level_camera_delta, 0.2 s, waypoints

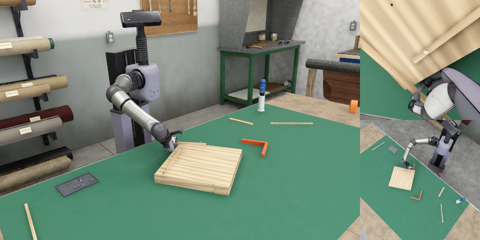R -46 612 1258, 35 18 92, -7 98 -16, 0, tips 16 31 90, 16 48 91, 5 37 53, -9 36 46. Base. Camera 654, -2 37 93, 100 4 0

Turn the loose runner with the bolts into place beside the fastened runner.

R500500500500500500500t501505497i501495498m500500500r500500500 B500500500
